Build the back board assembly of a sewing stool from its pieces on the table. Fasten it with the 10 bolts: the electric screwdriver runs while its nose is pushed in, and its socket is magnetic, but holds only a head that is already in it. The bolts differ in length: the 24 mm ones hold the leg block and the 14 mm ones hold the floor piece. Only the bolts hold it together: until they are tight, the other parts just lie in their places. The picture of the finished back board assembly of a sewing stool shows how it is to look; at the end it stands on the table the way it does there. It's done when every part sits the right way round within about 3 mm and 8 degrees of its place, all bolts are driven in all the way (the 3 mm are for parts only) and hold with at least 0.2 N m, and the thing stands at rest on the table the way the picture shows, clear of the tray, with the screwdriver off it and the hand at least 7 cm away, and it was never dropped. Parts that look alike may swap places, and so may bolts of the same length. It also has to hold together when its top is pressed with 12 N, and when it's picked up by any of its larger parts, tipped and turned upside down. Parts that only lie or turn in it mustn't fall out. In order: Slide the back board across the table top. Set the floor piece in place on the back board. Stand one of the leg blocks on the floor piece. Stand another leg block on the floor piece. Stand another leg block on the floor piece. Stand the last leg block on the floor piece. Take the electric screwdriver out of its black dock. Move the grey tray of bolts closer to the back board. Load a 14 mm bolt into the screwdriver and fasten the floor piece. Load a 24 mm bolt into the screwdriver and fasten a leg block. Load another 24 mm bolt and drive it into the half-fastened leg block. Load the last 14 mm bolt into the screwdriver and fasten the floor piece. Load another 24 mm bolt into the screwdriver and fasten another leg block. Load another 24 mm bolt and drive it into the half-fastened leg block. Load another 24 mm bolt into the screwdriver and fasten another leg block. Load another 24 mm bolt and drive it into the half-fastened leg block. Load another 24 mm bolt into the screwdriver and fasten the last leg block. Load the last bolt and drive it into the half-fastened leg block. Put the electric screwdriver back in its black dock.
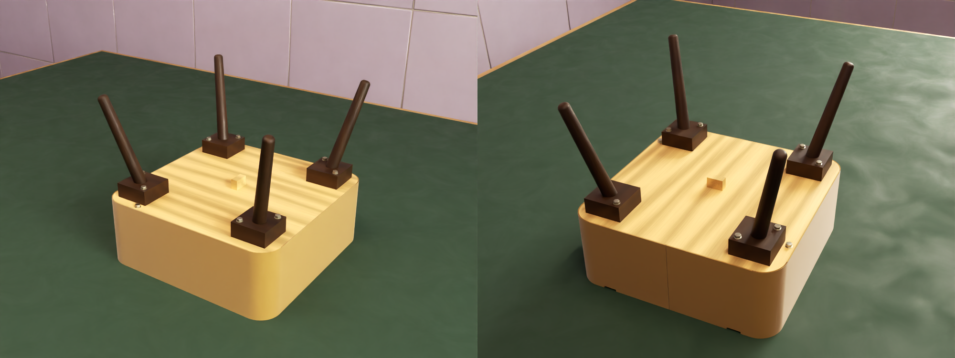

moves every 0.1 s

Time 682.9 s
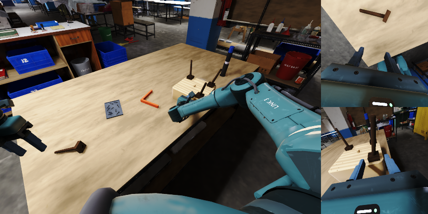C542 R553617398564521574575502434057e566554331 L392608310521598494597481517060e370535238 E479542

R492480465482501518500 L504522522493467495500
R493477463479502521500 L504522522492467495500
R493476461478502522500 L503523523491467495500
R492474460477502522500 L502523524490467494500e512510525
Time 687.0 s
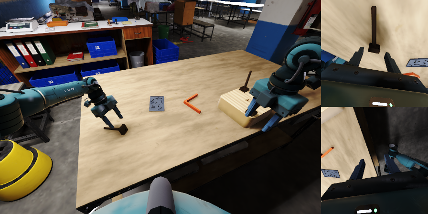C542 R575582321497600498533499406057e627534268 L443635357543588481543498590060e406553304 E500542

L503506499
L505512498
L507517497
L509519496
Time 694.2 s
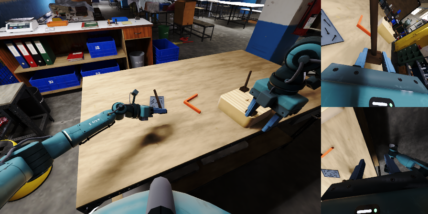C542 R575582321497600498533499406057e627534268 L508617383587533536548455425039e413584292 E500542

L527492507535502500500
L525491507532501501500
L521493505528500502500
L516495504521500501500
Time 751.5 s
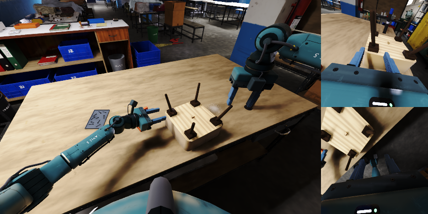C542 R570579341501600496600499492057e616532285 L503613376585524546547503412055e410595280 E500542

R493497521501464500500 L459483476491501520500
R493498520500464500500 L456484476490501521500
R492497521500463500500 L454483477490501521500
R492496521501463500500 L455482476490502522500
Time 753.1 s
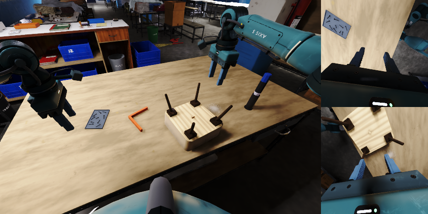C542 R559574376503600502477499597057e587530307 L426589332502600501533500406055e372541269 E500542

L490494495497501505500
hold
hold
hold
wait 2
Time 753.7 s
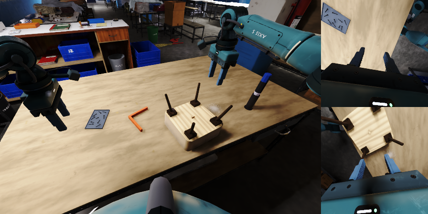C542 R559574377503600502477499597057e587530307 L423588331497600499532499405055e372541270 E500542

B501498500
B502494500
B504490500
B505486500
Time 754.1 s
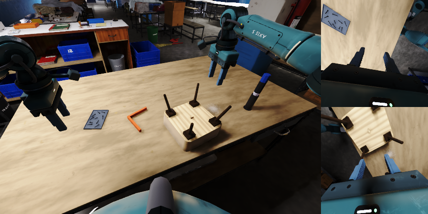C542 R559574376503600502477499597057e587530307 L423588331497600499532499405055e372541270 E500542

B507483500
B508480501
B510477501
B511473501
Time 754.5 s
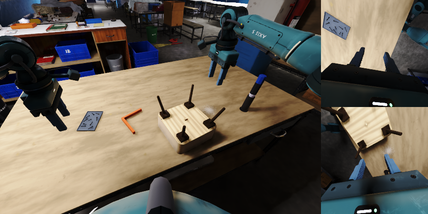C542 R559574376503600502477499597057e587530307 L423588331497600499532499405055e372541270 E500542

B512470500
L500500500 B512468500
B513467500
B514465501
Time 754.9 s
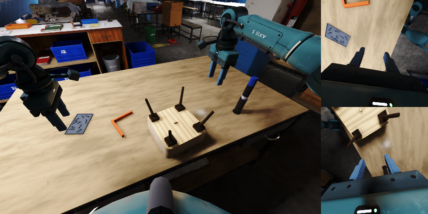C542 R559574377503600502477499597057e587530307 L423588331497600499532499405055e372541270 E500542

B515464501
B515463501
B515462501
B515461501
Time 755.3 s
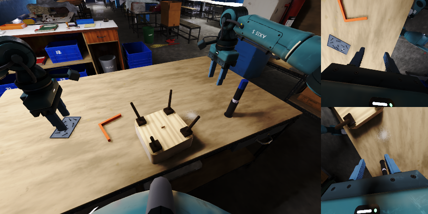C542 R559574376503600502477499597057e587530307 L423588331497600498532499405055e372541270 E500542

B515462500
B515463500
B515464501
B514465501
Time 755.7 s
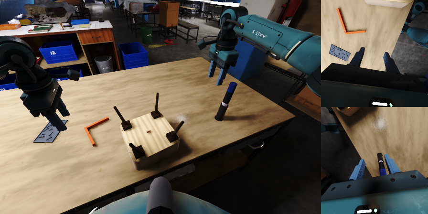C542 R559574376503600502477499597057e587530307 L423588331497600498532499405055e372541270 E500542

B513466501
B512468500
B512471500
B511474500
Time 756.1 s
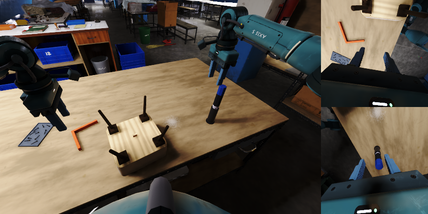C542 R559574376503600502477499597057e587530307 L423588331497600498532499405055e372541270 E500542

B509477501
B507480501
B506484500
B505487500
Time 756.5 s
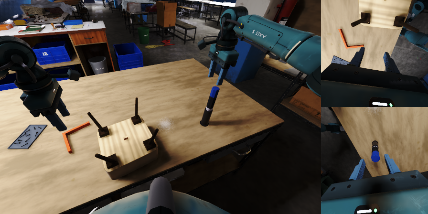C542 R559574377503600502477499597057e587530307 L423588331497600499532499405055e372541270 E500542

B504491500
B503495500
hold
hold
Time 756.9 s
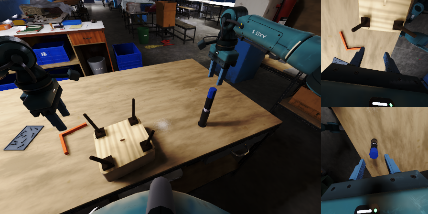C542 R559574376503600502477499597057e587530307 L423588331497600498532499405055e372541269 E500542

hold
hold
hold
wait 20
R500501500
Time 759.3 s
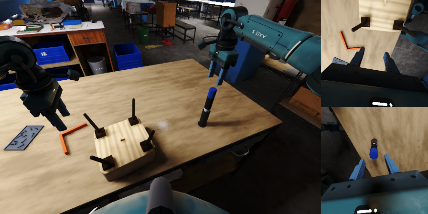C542 R559574376503600502477499597057e587530307 L423588331497600498532499405055e372541269 E500542

R501503499
R502506499
R502509499500501500500
R502510499
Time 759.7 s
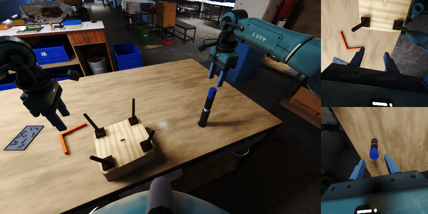C542 R560577376503600502478499598057e588531307 L423588331497600498532499405055e372541270 E500542

R502508499
R502505500
hold
hold
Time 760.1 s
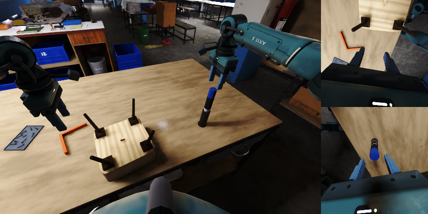C542 R561579376503600502478499598057e589532306 L423588331497600498532499405055e372541269 E500542

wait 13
R500502500
R501503500
R501506500
R501510500
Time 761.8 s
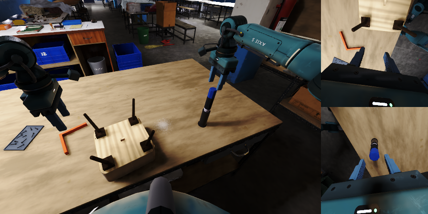C542 R561580376503600502478499598057e589533306 L423588331497600498532499405055e372541270 E500542

R501516500
R501521500500500500492
R501525500
R501528501
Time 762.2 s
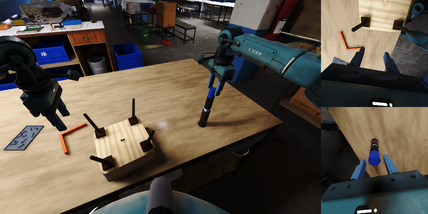C542 R561589376503600502478499598048e590537306 L423588331497600498532499405055e372541269 E500542

R501528500
R500526500
R500522500
R500518500
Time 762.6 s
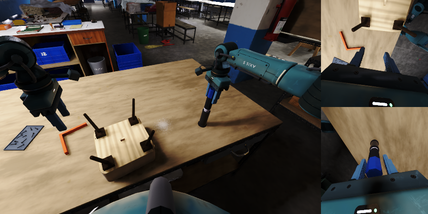C542 R561600376503600502478499598049e590543306 L423588331497600498532499405055e372541269 E500542

R500511500
R499507500
hold
R500501500
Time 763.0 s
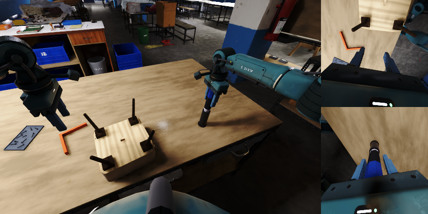C542 R561604376503600502478499598049e590544306 L423588331497600498532499405055e372541269 E500542

R500500500500500500460
R500500500500500500460
R500500500500500500460
R500500500500500500467
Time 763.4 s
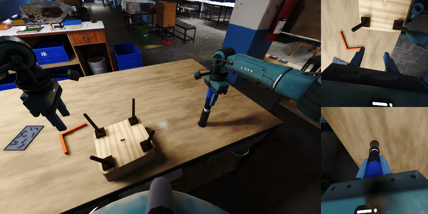C542 R561604376503600502478499598032e590544306 L423588331497600498532499405055e372541269 E500542

hold
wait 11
L500500500500500500540
R500497500 L497502500500498500540
R500493500 L493505501500495500540
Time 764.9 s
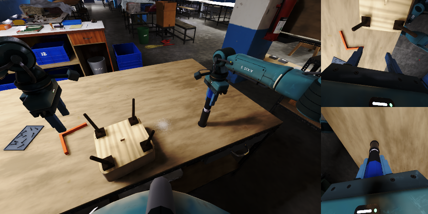C542 R561604376503600502478499598032e590544306 L422588331497600498534499406070e372541269 E500542

R500484500 L485510502500490500540
R499474500 L476515503500485500536
R499466500 L468520505500479500500
R500460499 L462524506500475500500
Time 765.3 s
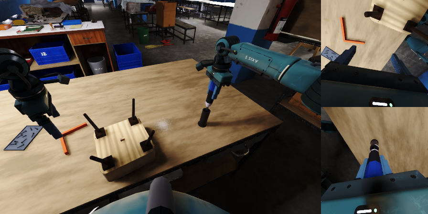C542 R561592376503600502478499598032e590540306 L409596332498600497557499418106e370542264 E500542

R500459498 L460526506500474500500
R500460498 L460526506501474500500
R502463494 L460526507501474500500
R506467487 L460527507500473501500
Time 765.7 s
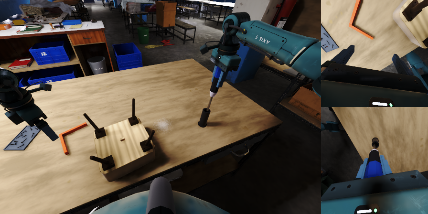C542 R562576374503600502478499598032e590532305 L388608334500600497585499447110e368544258 E500542

R510471477 L460528507500473501500
R513474468500501500500 L462528506500473500500
R515477460500502500500 L461528506500474500500
R515479457 L461528507501474501500
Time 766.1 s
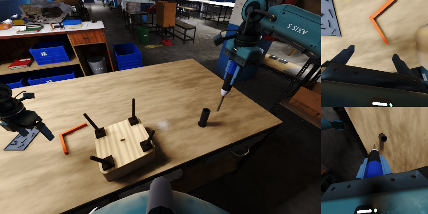C542 R568565359503600503480498598032e603528298 L369620335501600496599499485110e368546258 E500542

R516479455499502500500e532489470 L461527507501474501500
R516479455e530486468 L462526507500474500500
R516479455499502501500 L465524507500475500500
R516479457e524489467 L469521506500478501500
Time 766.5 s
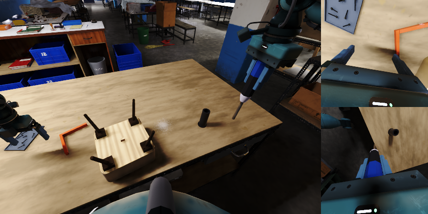C542 R575557340503600502482498598032e616525284 L352632336502600496597499524110e370550262 E500542

R515481460499501500500 L477516504501483501500
R513482464499501500500 L485510503501489501500
R510487473500501500500 L492505502500495500500
R506492483 L497502502500498500500
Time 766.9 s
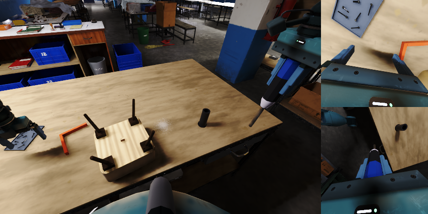C542 R580551326503600503483498599032e623523273 L346636336502600497593499538110e372553266 E500542

R503496492
R501498497
hold
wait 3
B498503498
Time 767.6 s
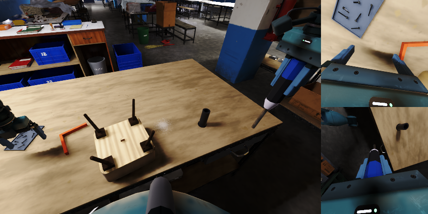C542 R580550325503600502484498599032e624523271 L346636336502600497593499538110e372553266 E500542

B496508494
R499498499 B493515489
L499500499 B489521484
B486527480
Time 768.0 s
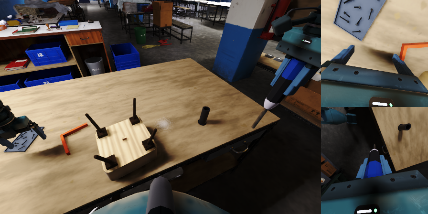C542 R580550325503600502484498599032e624523271 L346636336502600497593499538110e372553266 E500542

B485531477
B484533476
B483534475
B483535474
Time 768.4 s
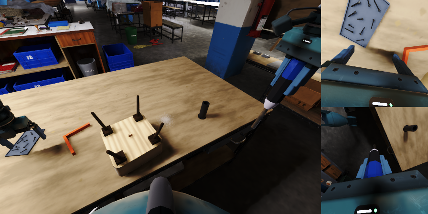C542 R580550325503600502483498599032e624523271 L346636336502600497593499538110e372553266 E500542

B484534475
B485531477
B486528479
B488523482
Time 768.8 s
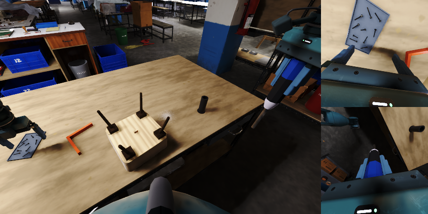C542 R580550325503600502484498599032e624523271 L346636336502600497593499538110e372553266 E500542

B491518486
B494511491
B497505496
B497504497
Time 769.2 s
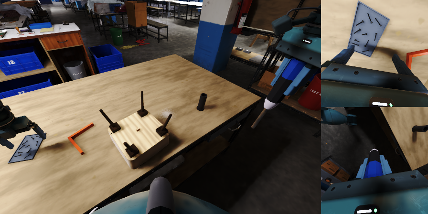C542 R580550325503600502484498599032e624523271 L346636336502600497593499538110e372553266 E500542

B494508494
B488515488
B483522482
B478528477
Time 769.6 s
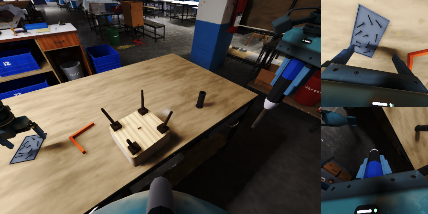C542 R580550325503600502484498599032e624523271 L346635336502600497593499538110e372553266 E500542

B475532474
B473534472
B473534471
B474533472
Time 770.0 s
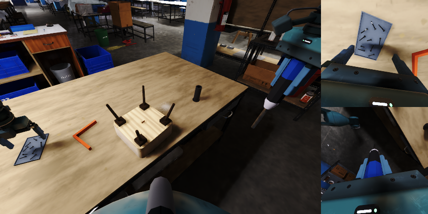C542 R580550325503600502483498599032e624523272 L346636336502600497593499538110e372553266 E500542

B476531474
B479528477
B483523481
B487517486
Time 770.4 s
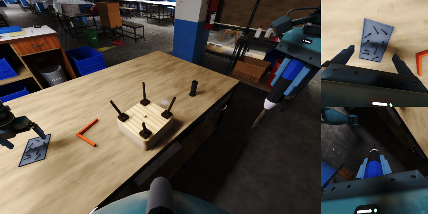C542 R580550325503600502483498599032e624523272 L346636336502600497593499538110e372553266 E500542

B492509492
hold
hold
hold
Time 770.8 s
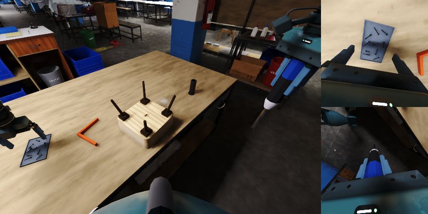C542 R580550325503600502484498599032e624523271 L346635336502600497593499538110e372553266 E500542

hold
hold
hold
hold
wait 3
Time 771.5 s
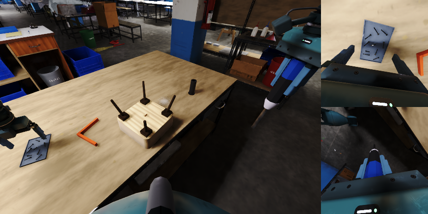C542 R580550325503600502484498599032e624523271 L346636336502600497593499538110e372553266 E500542

E503500
E521500
E551500
E582500
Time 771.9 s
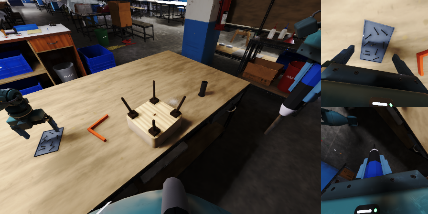C542 R591550314503600502496498600032e628523256 L360636354502600497596499526110e377553281 E507542

E598500
E594500
E569500
hold
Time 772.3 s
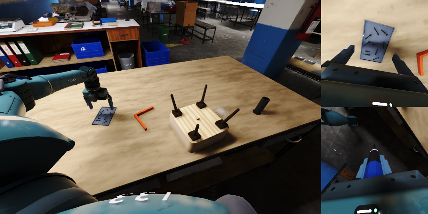C542 R615550275504600501532498595032e628523207 L414636396500600497599499489110e404553323 E528542

hold
hold
hold
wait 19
L499502500
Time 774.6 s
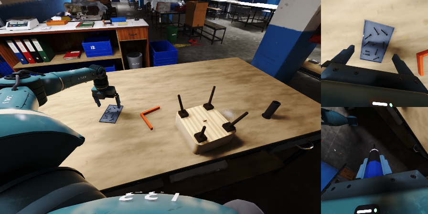C542 R616550271504600500536498593032e627523203 L420636399500600497599499486110e407553326 E530542

L499505500
L499509500
L499510500
L499509500
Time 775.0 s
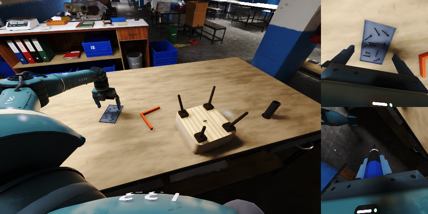C542 R616550271504600500536498593032e627523203 L419639399500600497599499486110e408554326 E530542

L500507499
hold
hold
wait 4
L499500500
